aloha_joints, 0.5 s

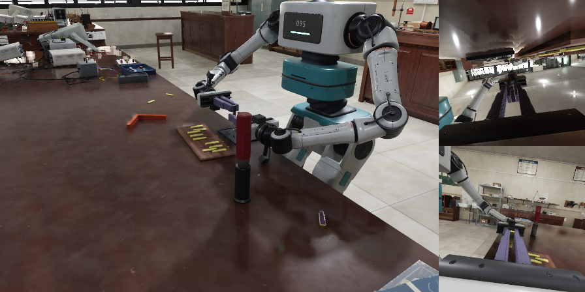R joints 33 44 -58 92 -29 51 -104, 420 -10 124, 0 100 1, 100 0 0, 12. L joints 28 40 -53 87 -35 54 -104, 421 10 94, 0 -100 0, 100 0 0, 27. Torso joints 318. Base. Camera 1022 988 489, -44 -80 -40, -88 48 0
[0.486, 0.699, -0.922, 1.525, -0.603, 0.949, -1.818, 0.21, 0.570, 0.766, -1.008, 1.601, -0.503, 0.891, -1.817, 0.09, 0.318, 0.000, 0.000, 0.000]

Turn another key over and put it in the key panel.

[0.489, 0.750, -0.901, 1.514, -0.589, 1.013, -1.819, 0.21, 0.617, 0.805, -1.023, 1.584, -0.524, 0.950, -1.773, 0.00, 0.318, 0.000, 0.000, 0.000]
